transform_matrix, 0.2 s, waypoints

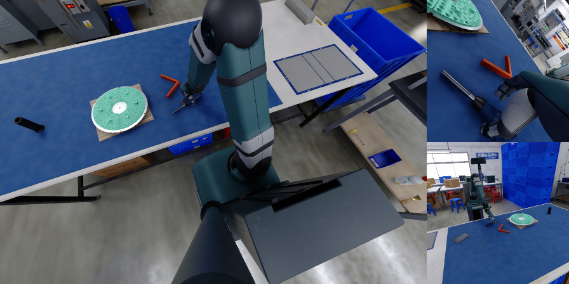R 530 115 44, 2 -7 -100, 95 31 0, 60, tips 15 10 124, 21 84 125, 4 84 125. Base. Camera -7 155 707, 34 -12 -93, -33 -95 0
matrix: -0.313 0.949 0.020 0.530 0.947 0.314 -0.074 0.115 -0.076 -0.004 -0.997 0.044; gripper: 0.060; thumb: 0.015 0.010 0.124; index: 0.021 0.084 0.125; middle: 0.004 0.084 0.125
base: 0.000 0.000 0.000

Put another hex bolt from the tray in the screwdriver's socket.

matrix: -0.315 0.949 0.018 0.530 0.946 0.315 -0.072 0.115 -0.074 -0.006 -0.997 0.066; thumb: 0.015 0.009 0.124
